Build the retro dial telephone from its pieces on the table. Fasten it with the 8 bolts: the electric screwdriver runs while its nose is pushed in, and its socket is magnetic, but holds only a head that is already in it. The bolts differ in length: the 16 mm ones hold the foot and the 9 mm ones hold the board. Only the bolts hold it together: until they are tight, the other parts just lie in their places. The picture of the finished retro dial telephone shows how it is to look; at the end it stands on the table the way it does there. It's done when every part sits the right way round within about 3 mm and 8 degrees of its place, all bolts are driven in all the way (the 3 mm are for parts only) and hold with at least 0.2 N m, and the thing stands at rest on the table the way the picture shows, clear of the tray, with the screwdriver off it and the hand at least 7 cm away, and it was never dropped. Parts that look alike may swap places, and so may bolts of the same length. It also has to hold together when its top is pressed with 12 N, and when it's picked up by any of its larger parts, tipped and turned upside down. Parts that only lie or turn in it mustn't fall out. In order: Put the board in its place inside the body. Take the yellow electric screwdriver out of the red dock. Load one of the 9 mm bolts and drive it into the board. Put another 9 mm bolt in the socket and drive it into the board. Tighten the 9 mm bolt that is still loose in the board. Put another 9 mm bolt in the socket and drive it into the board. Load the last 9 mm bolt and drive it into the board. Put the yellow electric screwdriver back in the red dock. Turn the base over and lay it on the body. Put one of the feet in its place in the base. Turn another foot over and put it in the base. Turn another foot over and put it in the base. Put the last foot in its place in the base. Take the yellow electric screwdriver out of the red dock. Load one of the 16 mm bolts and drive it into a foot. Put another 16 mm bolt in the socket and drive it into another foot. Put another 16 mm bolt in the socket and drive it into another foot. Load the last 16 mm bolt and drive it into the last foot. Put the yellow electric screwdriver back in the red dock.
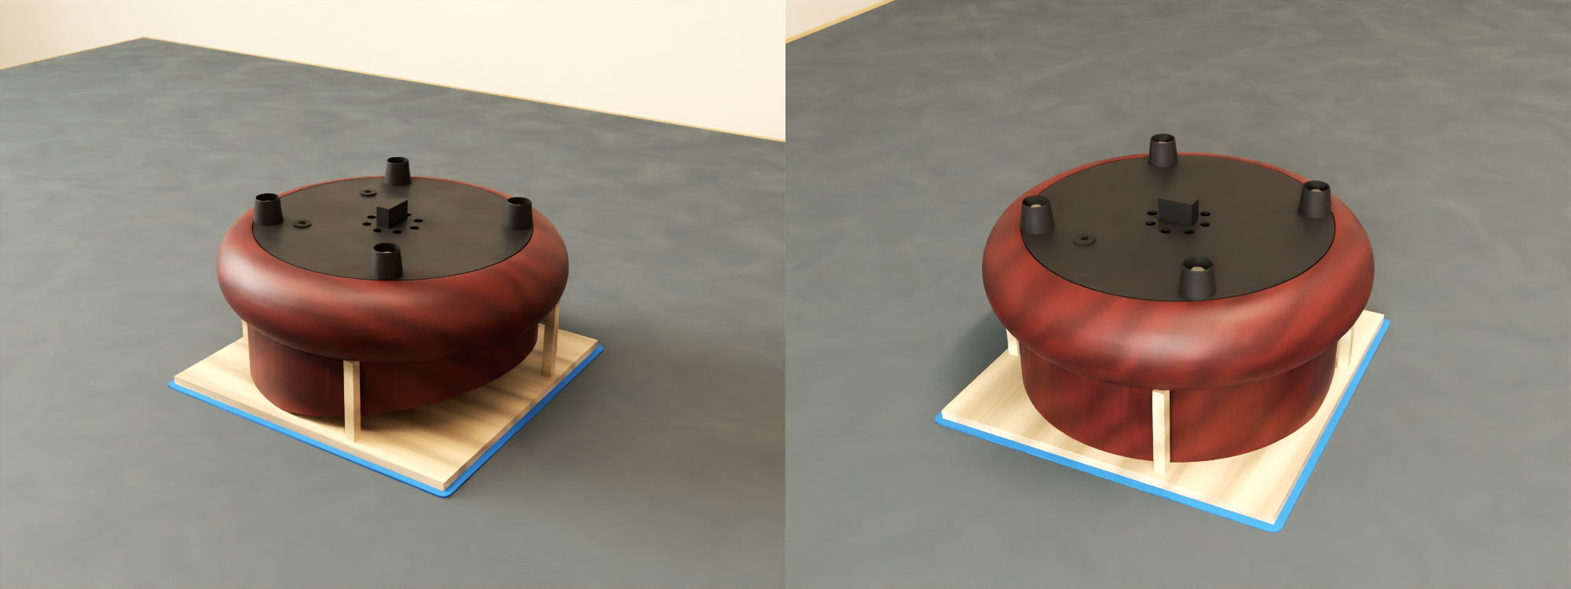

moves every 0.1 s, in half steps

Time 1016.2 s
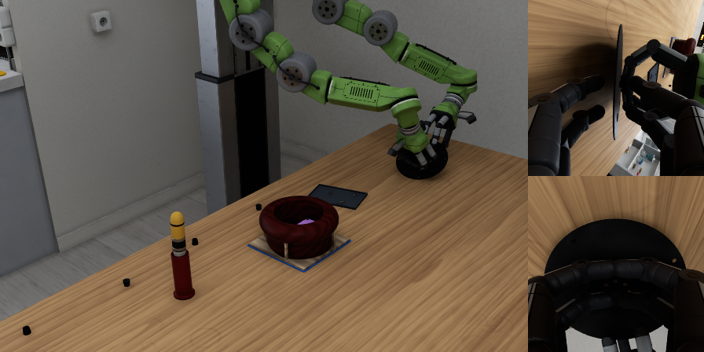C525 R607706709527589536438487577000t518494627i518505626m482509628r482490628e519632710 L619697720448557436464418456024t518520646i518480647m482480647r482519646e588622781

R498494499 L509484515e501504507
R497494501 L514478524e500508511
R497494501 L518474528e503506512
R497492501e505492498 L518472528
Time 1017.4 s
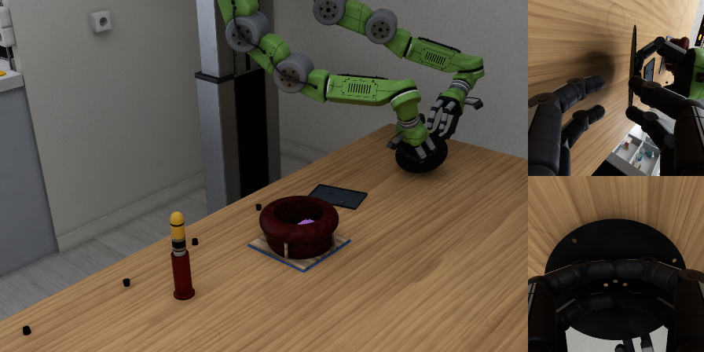C525 R606700708527589536438487577000t518494627i518505626m482509628r482490629e517633710 L625689729448557436464418456024t518520646i518480647m482480647r482519646e589622785

hold
hold
L497498501
R496496500
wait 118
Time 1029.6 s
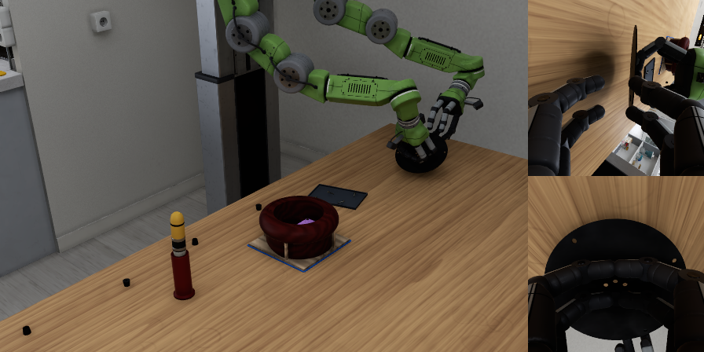C525 R606700708527589536438487577000t518494627i518505626m482509628r482490629e517633710 L625689729448557436464418456024t518520646i518480647m482480647r482519646e589622785

L496498500501502498500
R495494496 L493496501500506491500
R492488492 L488494501500512480500
R486480487 L481490503499522467500
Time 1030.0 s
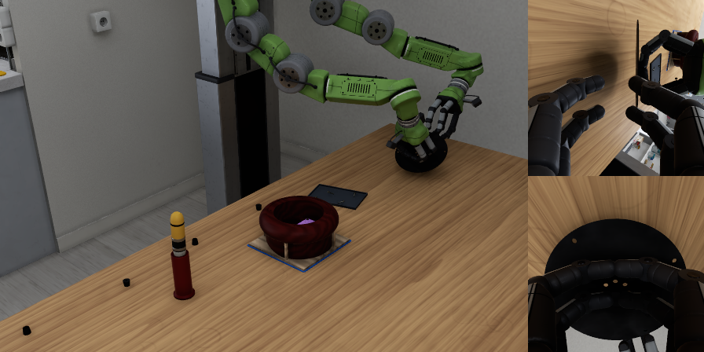C525 R605699707527589536438487577000t518494627i518505626m482509628r482490629e516633710 L624689729450562440452422459024t518520646i518480647m482480647r482519646e586622785

R480472480499502502500 L474486504498532455500
R477460472501508503500 L466484507500544445500
R478450466502514505500 L464484508503552440500
R480448456503522508500 L464484506504558443500
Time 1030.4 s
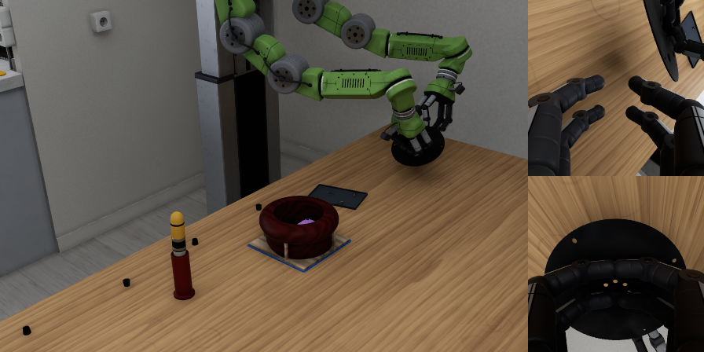C525 R601690700527590535445485582000t518494627i518505626m482509628r482490629e513633709 L618686731463582456414452483024t518520646i518480647m482480647r482519646e571625786

R483446451504528511500 L465484504507562446500
R481452450503530512500 L467486505509564449500
R478458451502532514500 L466484507514566454500e452518505
R475470454503534512500 L464484508517568457500
